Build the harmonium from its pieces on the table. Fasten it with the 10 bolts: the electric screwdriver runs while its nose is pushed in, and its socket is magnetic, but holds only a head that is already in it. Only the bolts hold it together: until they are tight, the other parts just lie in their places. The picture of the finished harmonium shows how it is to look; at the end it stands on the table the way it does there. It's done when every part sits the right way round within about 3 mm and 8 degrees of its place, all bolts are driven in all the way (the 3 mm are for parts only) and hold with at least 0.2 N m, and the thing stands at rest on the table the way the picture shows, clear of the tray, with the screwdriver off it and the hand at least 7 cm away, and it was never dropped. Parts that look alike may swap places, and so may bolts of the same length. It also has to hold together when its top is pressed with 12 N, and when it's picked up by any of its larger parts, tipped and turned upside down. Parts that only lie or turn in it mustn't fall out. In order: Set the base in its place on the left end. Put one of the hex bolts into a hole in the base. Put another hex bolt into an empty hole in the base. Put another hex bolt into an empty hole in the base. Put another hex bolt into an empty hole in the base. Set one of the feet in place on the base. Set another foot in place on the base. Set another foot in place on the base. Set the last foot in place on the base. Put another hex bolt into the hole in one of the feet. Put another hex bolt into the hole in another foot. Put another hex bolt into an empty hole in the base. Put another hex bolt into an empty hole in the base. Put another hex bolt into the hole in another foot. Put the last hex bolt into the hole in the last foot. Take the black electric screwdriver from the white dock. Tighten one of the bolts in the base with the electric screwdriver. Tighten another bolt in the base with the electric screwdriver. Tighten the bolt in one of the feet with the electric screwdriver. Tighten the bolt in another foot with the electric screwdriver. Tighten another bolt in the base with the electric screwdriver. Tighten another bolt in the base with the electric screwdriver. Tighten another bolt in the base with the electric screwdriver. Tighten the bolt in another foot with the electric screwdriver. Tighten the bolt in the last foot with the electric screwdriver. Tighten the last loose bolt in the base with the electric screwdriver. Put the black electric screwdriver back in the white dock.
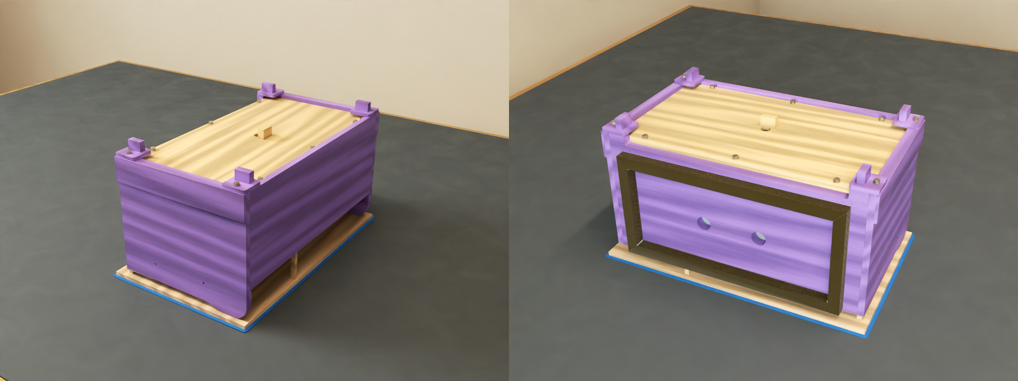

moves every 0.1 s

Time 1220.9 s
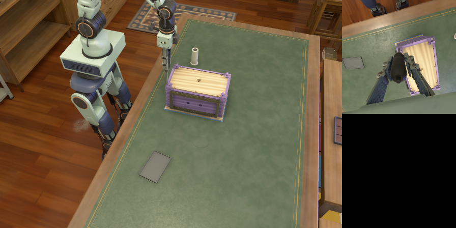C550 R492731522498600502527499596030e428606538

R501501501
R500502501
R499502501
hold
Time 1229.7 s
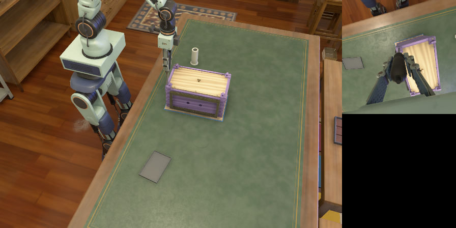C550 R492733522498600501527499596030e430606537

R504486511500498500500
R506484519500497500500
R507487526500496500500
R509490532500495500500
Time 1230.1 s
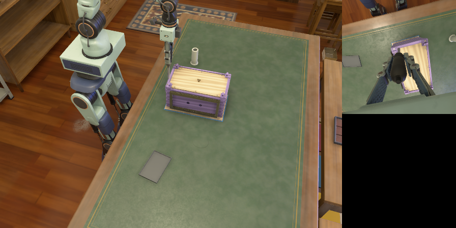C550 R494727530497600501523500597030e427606540

R510493536500495500500
R510495537501495500500
R510498538501494500500
R509502537501494500500
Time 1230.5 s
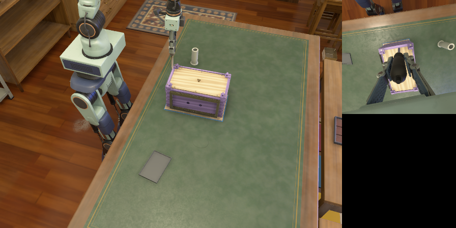C550 R499725546497600501515500599030e429606542

R509505532501496499500
R507505523500497499500
R504505513
R503504506501499500500
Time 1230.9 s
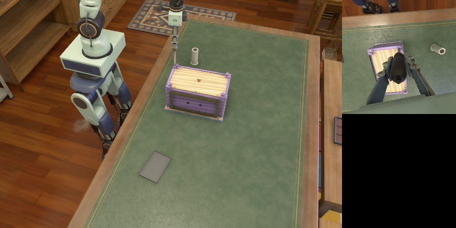C550 R502728556498600500510500600030e433607544

R502502502
hold
hold
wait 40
R499500501
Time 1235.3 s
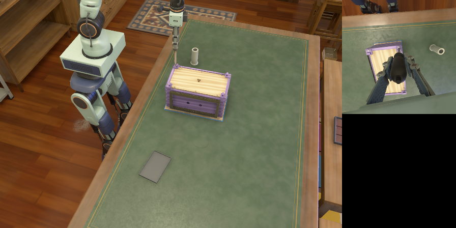C550 R502728557498600501510499600030e434607544

R498501501499500500500
R498503501
R498504501
R498503500
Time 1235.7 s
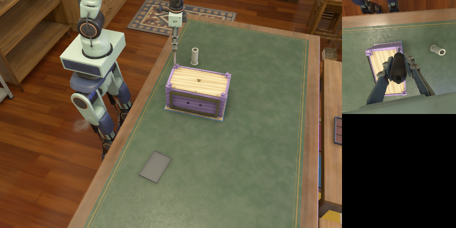C550 R501730558498600500510500600030e434607544

R499502499
R499502499
hold
R500501500
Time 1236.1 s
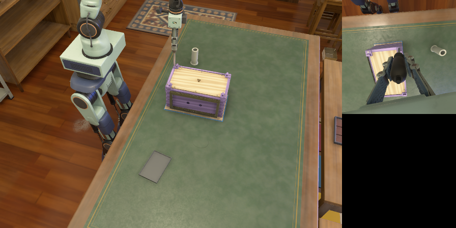C550 R501731557497600500510500600030e435608544

R501501501
R501501501
R500502501
R500502500
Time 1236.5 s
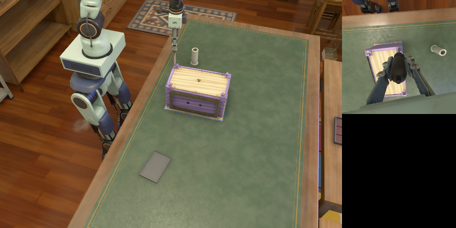C550 R501731557498600500509500600030e435608544

R501502500
R501503499
R500504499
R500506500
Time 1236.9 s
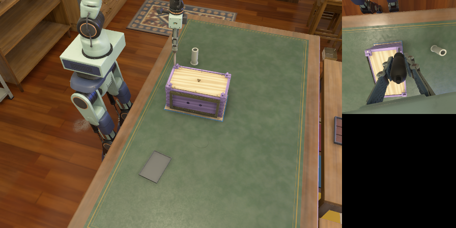C550 R502732557497600501510500600030e436608544

R500507500
R500506500
R499506499
R499505500
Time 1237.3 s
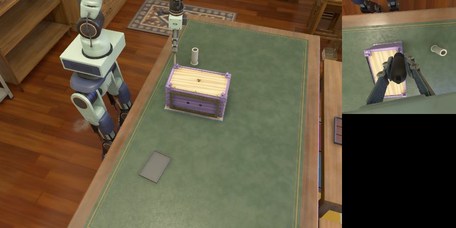C550 R502733557498600501509500600030e437608544

hold
hold
hold
R500504499
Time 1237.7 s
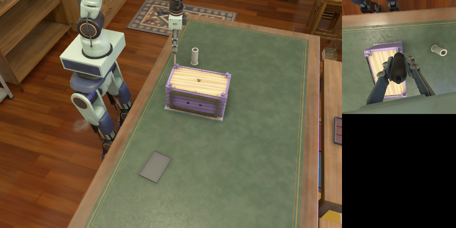C550 R502733557498600500509500600030e437608544

hold
hold
hold
hold
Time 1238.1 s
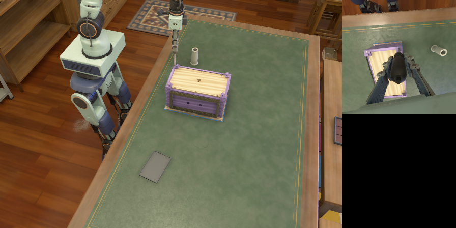C550 R502733557498600501509500600030e437608544

hold
hold
hold
hold
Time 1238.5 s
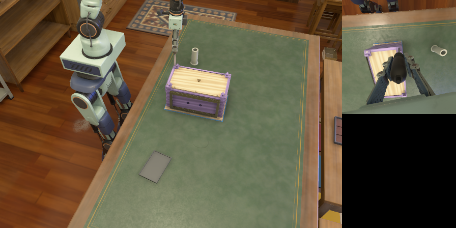C550 R502733557498600501509500600030e437608544

R499504500
hold
hold
hold
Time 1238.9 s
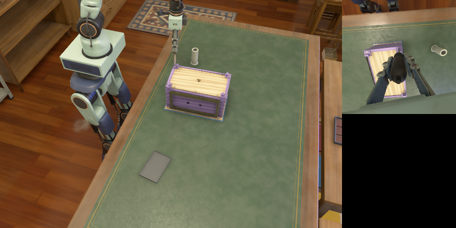C550 R502733557498600500509500600030e437608544

hold
R499504499
hold
R499504500
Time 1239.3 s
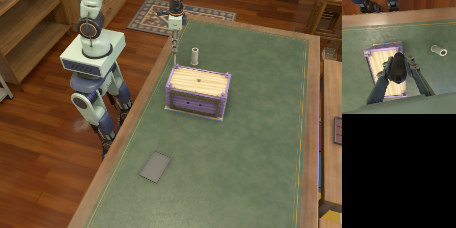C550 R502733557498600501510499600030e437608544

hold
R500505500
hold
hold
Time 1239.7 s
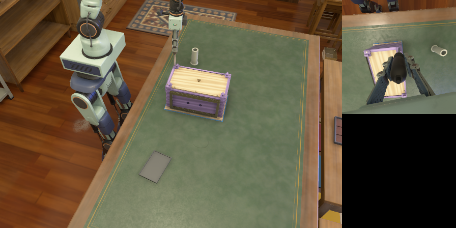C550 R502734557498600500509500600030e437608544

hold
R499504500
hold
hold
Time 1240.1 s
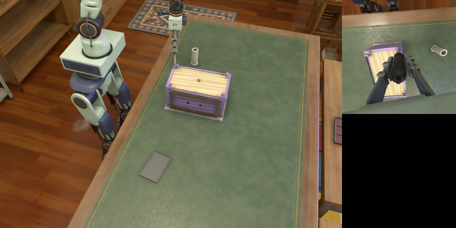C550 R502734557498600500509500600030e437608544

hold
R500505499
hold
R500504500
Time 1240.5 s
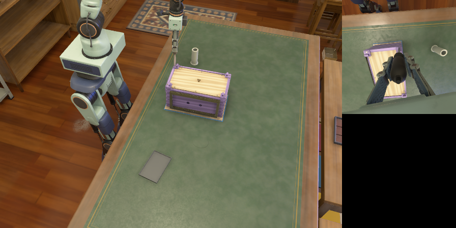C550 R502734557498600501509500600030e437608544

hold
hold
hold
hold
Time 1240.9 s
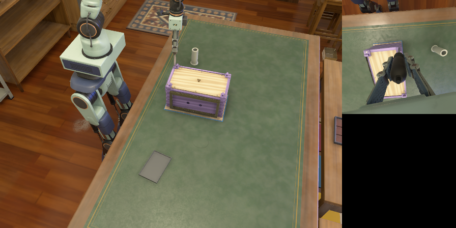C550 R502734557498600500509500600030e437608544

hold
hold
hold
hold
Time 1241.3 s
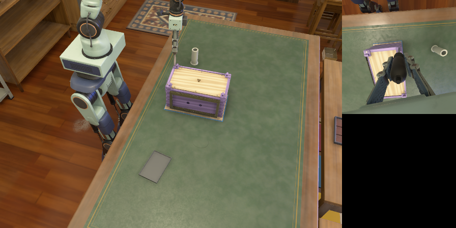C550 R502734557498600500509500600030e437608544

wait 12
R500503500
R500500499
R502496499
R504493499
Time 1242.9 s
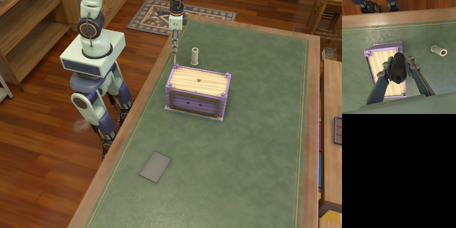C550 R502733557497600501509500600030e437608544

R510489498
R517487495
R521492495500501498500
R520498496
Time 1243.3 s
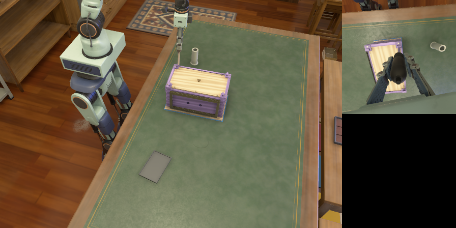C550 R508729556497600501510500599030e439609543

R513502497
R506504499
hold
R500500500
